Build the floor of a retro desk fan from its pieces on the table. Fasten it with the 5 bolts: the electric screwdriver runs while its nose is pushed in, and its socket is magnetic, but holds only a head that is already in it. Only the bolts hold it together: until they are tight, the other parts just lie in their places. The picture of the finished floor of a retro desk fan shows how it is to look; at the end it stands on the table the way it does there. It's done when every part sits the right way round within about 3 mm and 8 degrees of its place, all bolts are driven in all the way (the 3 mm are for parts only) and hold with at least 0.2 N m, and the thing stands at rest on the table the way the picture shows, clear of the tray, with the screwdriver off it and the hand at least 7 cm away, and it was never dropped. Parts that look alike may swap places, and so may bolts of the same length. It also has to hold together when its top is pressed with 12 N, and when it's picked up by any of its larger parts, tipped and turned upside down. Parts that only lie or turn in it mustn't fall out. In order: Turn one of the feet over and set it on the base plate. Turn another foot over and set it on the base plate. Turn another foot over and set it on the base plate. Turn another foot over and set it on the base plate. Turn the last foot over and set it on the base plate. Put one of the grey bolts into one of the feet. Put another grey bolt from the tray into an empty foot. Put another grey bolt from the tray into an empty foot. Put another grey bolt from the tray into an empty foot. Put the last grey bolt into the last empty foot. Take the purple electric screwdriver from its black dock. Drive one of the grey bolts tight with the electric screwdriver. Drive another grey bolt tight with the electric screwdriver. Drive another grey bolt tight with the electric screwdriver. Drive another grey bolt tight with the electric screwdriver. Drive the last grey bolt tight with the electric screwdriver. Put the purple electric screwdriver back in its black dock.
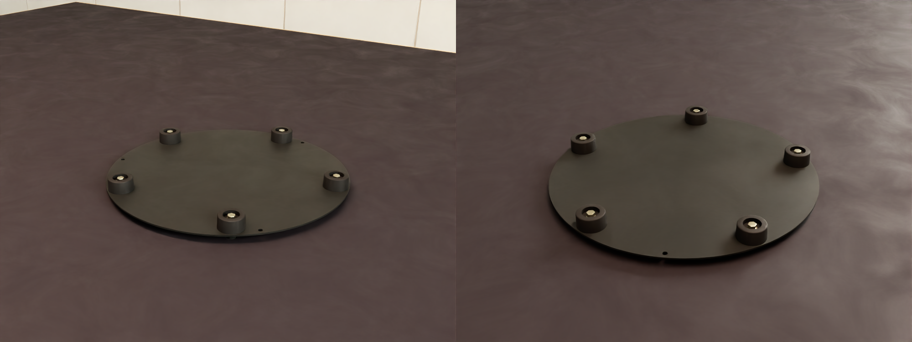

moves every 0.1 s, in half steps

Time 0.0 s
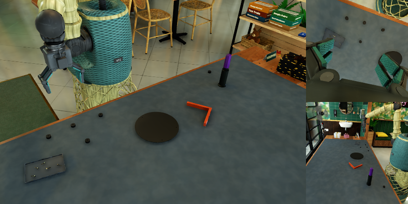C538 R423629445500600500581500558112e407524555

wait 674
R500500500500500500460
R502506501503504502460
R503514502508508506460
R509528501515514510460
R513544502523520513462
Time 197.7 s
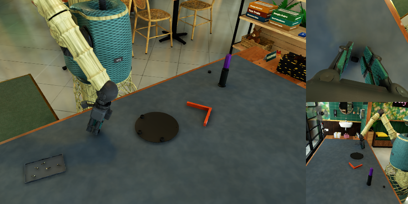C538 R441696460461591510525500597032e396551499

R512494496515500556500
R514496497514500558500
R513496499514500558500
R511500498514500558500
R512502496515500556500e622576488
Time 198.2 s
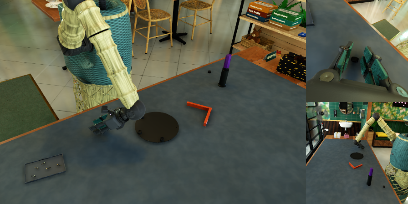C538 R444695459420557521525500597032e434563496

R511502498513500555500
R511504498513500552500
R511504498511500541500
R507504497507498529500
R500500500503498517500
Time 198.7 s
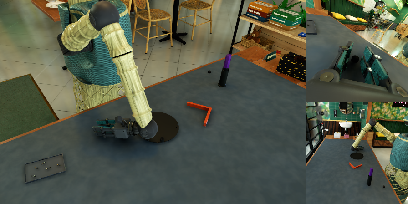C538 R447696458405522524525500597032e457582494

R499500502
hold
hold
hold
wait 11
R500500500500500500481
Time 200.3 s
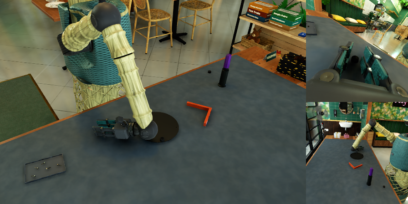C538 R447696458405521524525500597032e459583494

hold
hold
hold
hold
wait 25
R502496501
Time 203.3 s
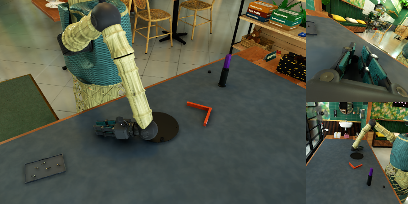C538 R447696458405521524525500597020e459583494

R502492501
R505486503499500497500e489486502
R518478510497500491500
R530470516495502482500
R550466526493502471500
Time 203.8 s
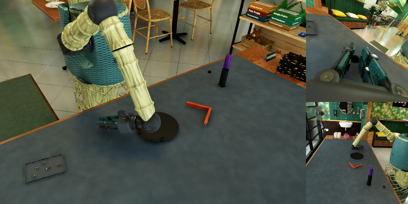C538 R452691461408531524525500597020e456577497

R561466534490500462500
R571470538489500456500e452430535
R578474541489502452500
R580480542488502451500
R580486542488500451500
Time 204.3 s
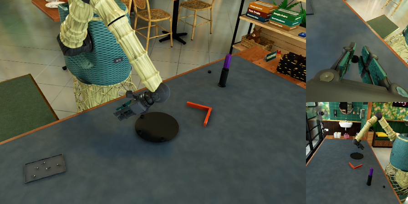C538 R472684472429569517525501597020e444559507

R582492543487500448500e443454520
R584500540488502446500
R584508540489502449500
R584514540489500449500
R587518539487500448500
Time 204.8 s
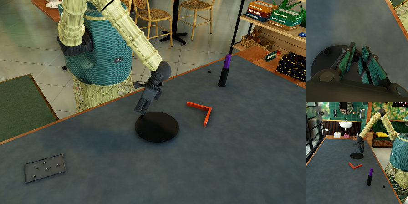C538 R496686483469595507525501597020e433549512

R581522538489500449500
R576530537489500452500
R570536535490500457500e496496502
R557534529492500466500
R540528520494500474500
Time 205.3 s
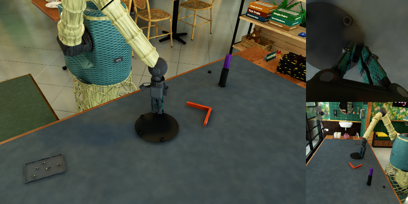C538 R514694492506600498525500597020e432547515

R521520512497500483500
R507514504
hold
hold
hold
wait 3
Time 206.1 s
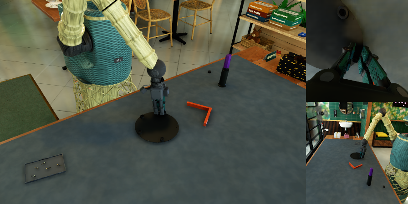C538 R516696493511599497525500597020e433548515

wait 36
R502500501
R502502501
R501506503
R501508503
R502508501
hold
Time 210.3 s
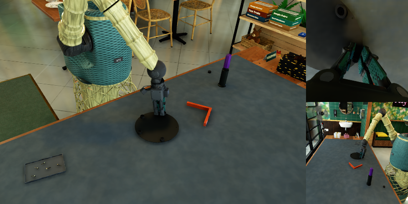C538 R516698493511599497525500597020e435549515

R500502500500500500514
R500502500500500500513
hold
hold
hold
hold
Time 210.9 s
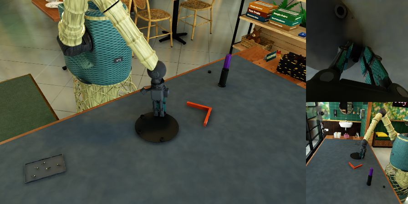C538 R516698493511599497525500597033e435549515

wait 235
R500500500
R501494503
R502486504500502500500
R512476515501508506500
R521472529503514509500
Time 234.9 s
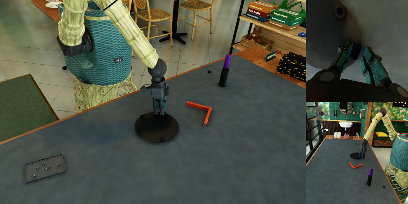C538 R517695495509600497528500596033e435547517

R536470546506520516500
R548468561508526520500
R556470574510534524500e567506548
R560476582514538526500
R564482584516538526500
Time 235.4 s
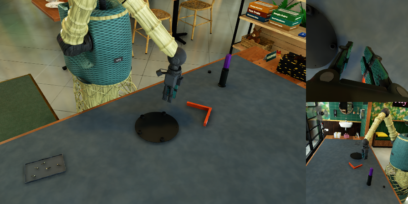C538 R530687512490599506553500585033e451547530

R565486583518538524500
R566486584521540522500
R568486585524542521500
R569488583527542521500
R569490583526540518500e539554461
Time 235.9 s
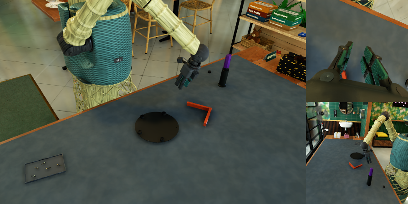C538 R548683535476592532581501559033e468557535

R569494583529542515500e530560441
R567500579532544514500
R569504580532544510500
R569504583532542507500
R566504581534544506500
